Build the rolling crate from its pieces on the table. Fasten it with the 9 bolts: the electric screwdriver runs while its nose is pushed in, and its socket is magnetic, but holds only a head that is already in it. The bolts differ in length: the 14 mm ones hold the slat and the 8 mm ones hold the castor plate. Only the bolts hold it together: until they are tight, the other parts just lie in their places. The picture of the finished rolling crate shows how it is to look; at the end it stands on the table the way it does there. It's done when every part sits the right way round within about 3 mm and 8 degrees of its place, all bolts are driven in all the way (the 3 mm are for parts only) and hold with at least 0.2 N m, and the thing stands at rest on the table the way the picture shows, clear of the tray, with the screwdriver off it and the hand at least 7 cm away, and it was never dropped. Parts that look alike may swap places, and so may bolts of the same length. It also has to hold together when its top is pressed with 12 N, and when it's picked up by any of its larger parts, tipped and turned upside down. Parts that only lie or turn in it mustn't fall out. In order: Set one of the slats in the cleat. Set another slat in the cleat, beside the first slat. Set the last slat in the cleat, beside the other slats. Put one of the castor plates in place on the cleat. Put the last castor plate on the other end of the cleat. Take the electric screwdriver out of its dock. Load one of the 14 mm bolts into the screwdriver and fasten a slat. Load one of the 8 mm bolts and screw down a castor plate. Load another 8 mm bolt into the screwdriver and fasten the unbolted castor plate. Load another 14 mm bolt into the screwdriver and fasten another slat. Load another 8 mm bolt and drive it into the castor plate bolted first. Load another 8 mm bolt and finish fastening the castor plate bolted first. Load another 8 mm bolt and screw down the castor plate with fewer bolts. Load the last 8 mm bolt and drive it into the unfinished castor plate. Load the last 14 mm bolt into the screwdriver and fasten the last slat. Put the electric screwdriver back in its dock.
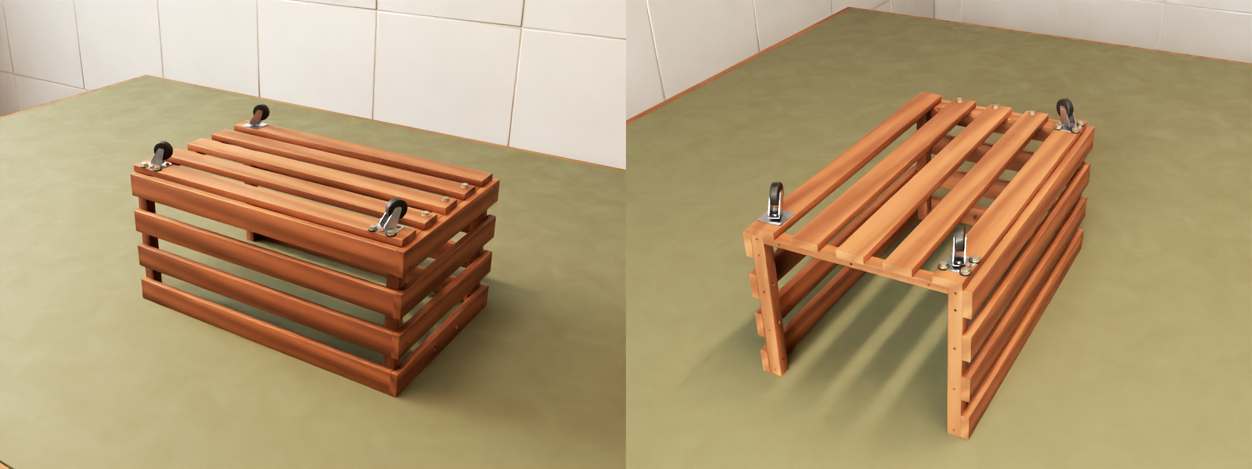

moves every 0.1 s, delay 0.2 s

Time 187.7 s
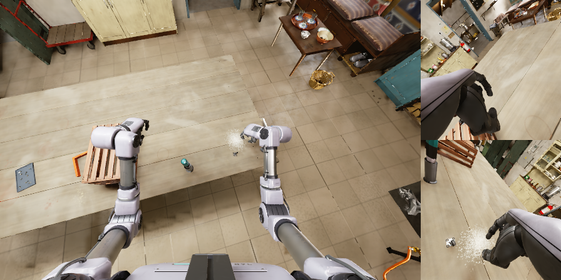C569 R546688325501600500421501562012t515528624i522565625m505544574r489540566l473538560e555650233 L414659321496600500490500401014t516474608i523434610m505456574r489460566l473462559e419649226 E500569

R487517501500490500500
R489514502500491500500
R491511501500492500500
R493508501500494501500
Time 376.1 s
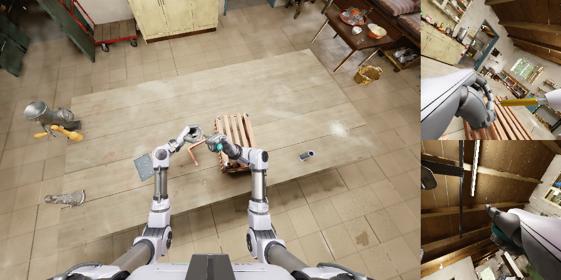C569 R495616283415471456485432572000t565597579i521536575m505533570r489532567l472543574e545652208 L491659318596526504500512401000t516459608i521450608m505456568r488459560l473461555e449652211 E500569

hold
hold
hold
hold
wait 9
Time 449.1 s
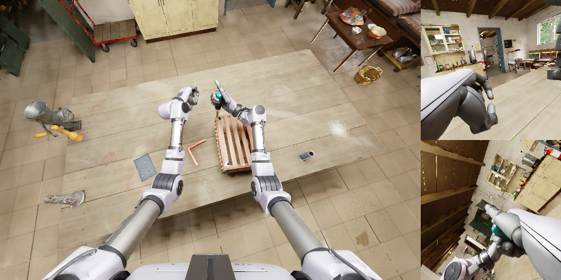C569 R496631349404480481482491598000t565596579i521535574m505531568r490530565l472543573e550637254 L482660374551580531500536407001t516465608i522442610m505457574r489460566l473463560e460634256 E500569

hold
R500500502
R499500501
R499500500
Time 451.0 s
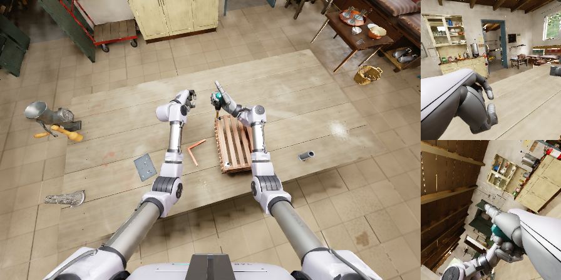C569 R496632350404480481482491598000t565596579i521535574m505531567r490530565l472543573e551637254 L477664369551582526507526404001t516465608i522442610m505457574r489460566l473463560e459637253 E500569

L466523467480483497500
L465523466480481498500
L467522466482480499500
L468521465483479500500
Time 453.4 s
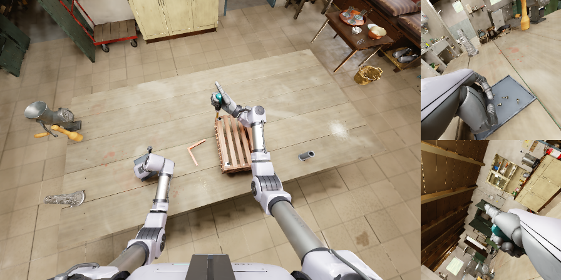C569 R496632350404480481482491598000t566596579i521535574m505531567r490530565l472543573e551637254 L403711288491598519592501539001t516465608i522442610m505457574r489460566l473463560e444652208 E500569

hold
hold
hold
hold
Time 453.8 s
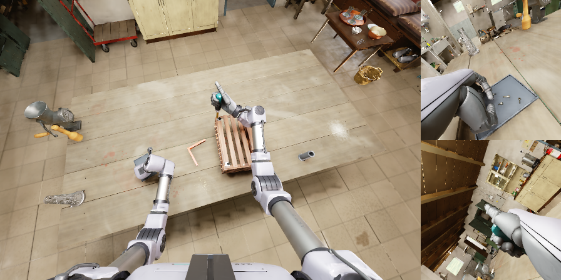C569 R496632350404480481482491598000t566596579i521535574m505531567r490530565l472543573e551637254 L403712287491598519592501539001t516465608i522442610m505457574r489460566l473463560e444652208 E500569

hold
Ri500501494m500502494r500502495l500500497
hold
hold
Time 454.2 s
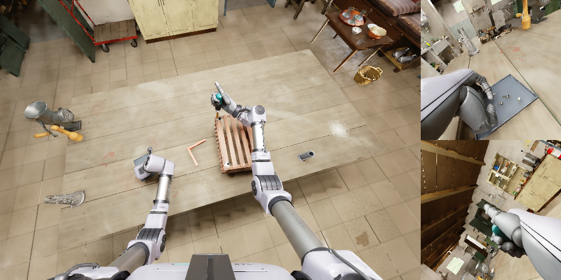C569 R496632350404481480482490598000t567595579i521534572m505531566r490530564l472542573e551637254 L403712287491598519592501539001t516465608i522442610m505457574r489460566l473463560e444652208 E500569

hold
Rm500503494r500502495l500500497
hold
hold
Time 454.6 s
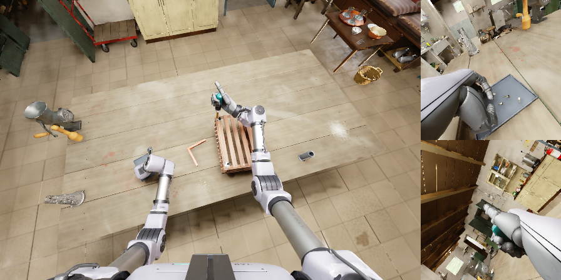C569 R496632350404481480482490598000t567595579i521534572m505530565r490530563l472542573e551637254 L403712287491598519592501539001t516465608i522442610m505457574r489460566l473463560e444652208 E500569

Rl500500497
Rr500502495
hold
Ri500501494
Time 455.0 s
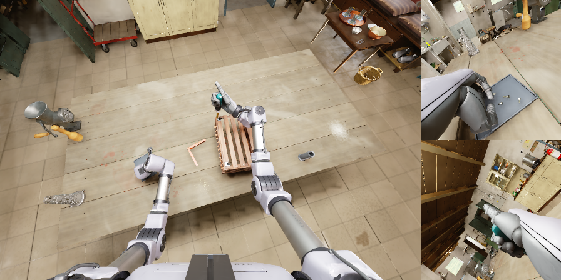C569 R496632350404481480482490598000t567595579i521534572m505530565r490529563l472542572e551637254 L403712287491598519592501539001t516465608i522442610m505457574r489460566l473463560e444652208 E500569

R500502499
R501499499l500500497
R501498499r500502495
hold
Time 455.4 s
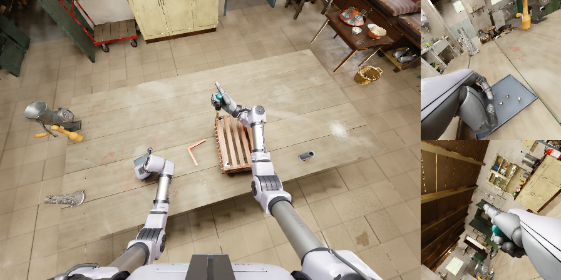C569 R496632350404481480482490598000t567595579i521534571m505530565r490529563l472541572e551637254 L403712287491598519592501539001t516465608i522442610m505457574r489460566l473463560e444652208 E500569

Rm500503494
hold
hold
Rr500502495l500500497
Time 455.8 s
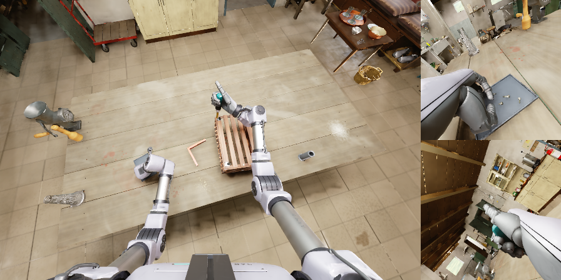C569 R497632349404480480482490598000t568595579i521534571m505530565r490529563l472541572e551637254 L403712287491598519592501539001t516465608i522442610m505457574r489460566l473463560e444652208 E500569

hold
hold
hold
R499501497501500500500i500501494
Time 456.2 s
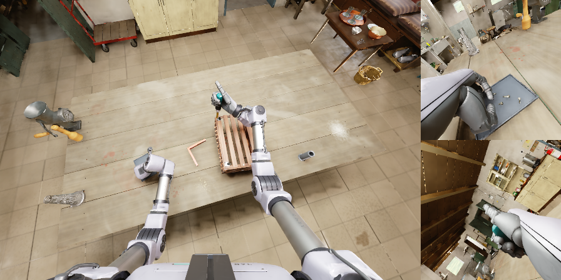C569 R497632349404480480482490598000t568595579i521533571m505530565r490529562l472541572e551637254 L403712287491598519592501539001t516465608i522442610m505457574r489460566l473463560e444652208 E500569

R498500493504500499500
R497501488507500498500m500503494
R496501484510500498500
R495501483511500497500r500502495
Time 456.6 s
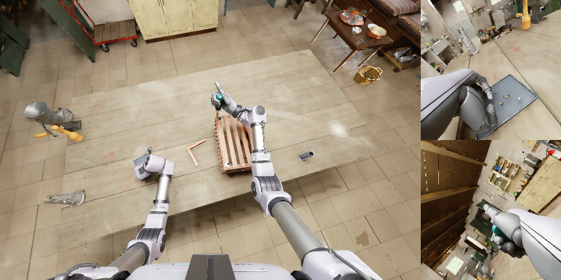C569 R496632348404482480482488598000t568595579i521533571m505530565r490529562l472541572e551638253 L403712287491598519592501539001t516465608i522442610m505457574r489460566l473463560e444652208 E500569

R495501483511500497500l500500497
R495503483511500497500m500503494
R496505484511500497500r500502495
R496506484512500497500
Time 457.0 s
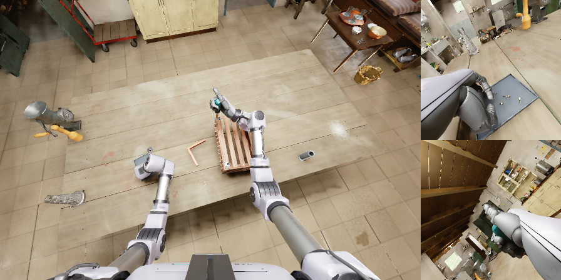C569 R494633341403489478481473595000t568594579i521533571m505530564r490529562l473541572e550641248 L403712287491598519592501539001t516465608i522442610m505457574r489460566l473463560e444652208 E500569

R496508485512500496500
R497506489509500497500m500503494l500500497
R499502495
R499499499r500502495
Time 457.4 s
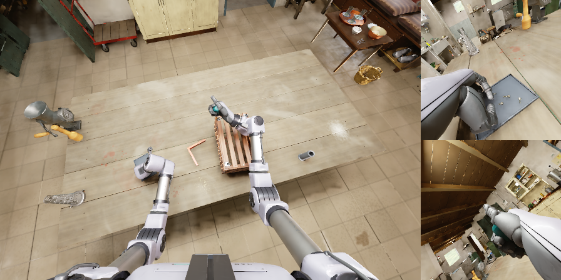C569 R492636334403496476480459589000t568594579i521533570m505530564r490529562l473541572e549643244 L403712287491598519592501539001t516465608i522442610m505457574r489460566l473463560e444652208 E500569

R499497500
R498495499
R496493498
R496494499
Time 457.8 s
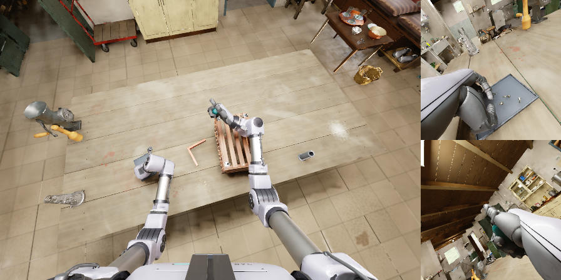C569 R492637332403498476480456588000t568594579i521533570m505530564r490529562l473540572e549644243 L403712287491598519592501539001t516465608i522442610m505457574r489460566l473463560e444652208 E500569

R499497500
hold
hold
hold
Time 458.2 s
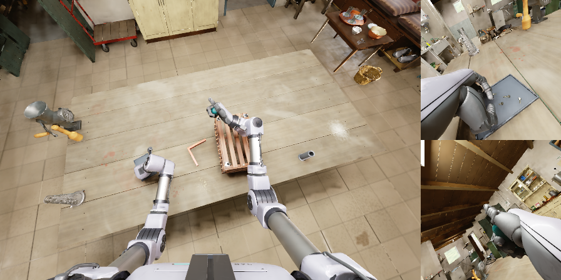C569 R490635332403498476480456588000t568594579i521533570m505529564r490529562l473540572e547644242 L403712287491598519592501539001t516465608i522442610m505457574r489460566l473463560e444652208 E500569

hold
R500499500
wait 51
L499502502
L497503503500499500500
L497503504
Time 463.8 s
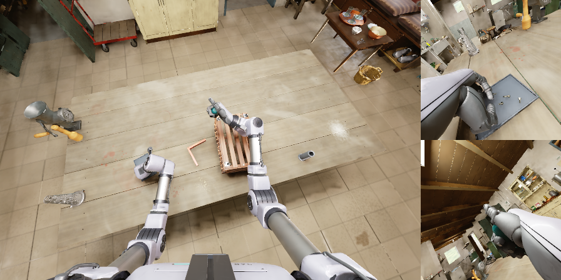C569 R491634332403498476480456588000t568594579i521533570m505529564r490529562l473540572e547644242 L403712287491598519592501539001t516465608i522442610m505457574r489460566l473463560e444652208 E500569

L498503504500499500500
L498504504
L498504504500499500500
L498504504
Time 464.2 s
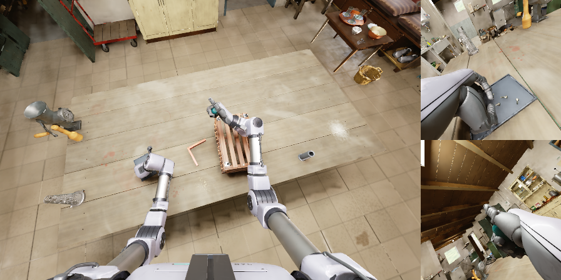C569 R491634332403498476480456588000t568594579i521533570m505529564r490529562l473540572e547644242 L402713288491598519592501540001t516465608i522442610m505457574r489460566l473463560e443652210 E500569

L499505502
L499505501
L500505501
L500503501
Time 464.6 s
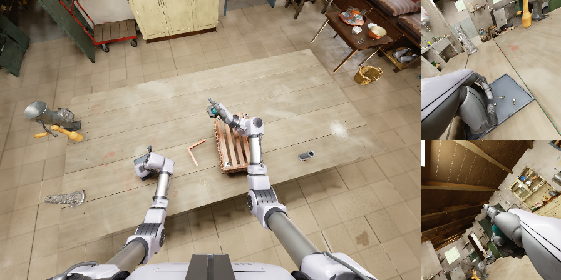C569 R491634332403498476480456588000t568594579i521533570m505529564r490529562l473540572e547644242 L401715289491598519591501541001t516465608i522442610m505457574r489460566l473463560e443652212 E500569

hold
L500501500
hold
hold
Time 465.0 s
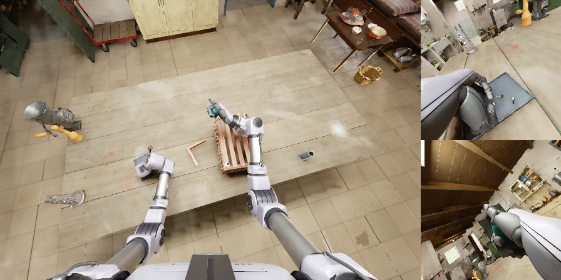C569 R491634332403498476480456588000t568594579i521533570m505529564r490529562l473540572e547644242 L401716290491598519591501541001t516465608i522442610m505457574r489460566l473463560e442652213 E500569

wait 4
L501502501
hold
L500502500
hold
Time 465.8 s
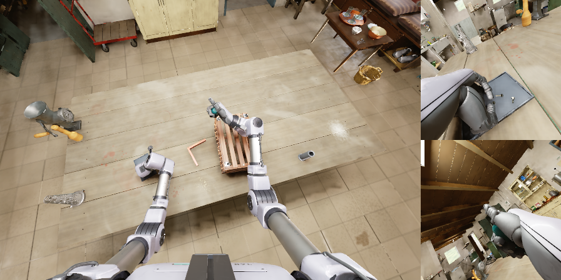C569 R491634332403498476480456588000t568594579i521533570m505529564r490529562l473540572e547644242 L401717290491598519591501541000t516464608i522442610m505457574r489460566l473463560e443652213 E500569

L500501500t500499501i500501500
Lt500495501i500505500
hold
Li500505500
Lt499497500i499505500
Lt499500500i500502500
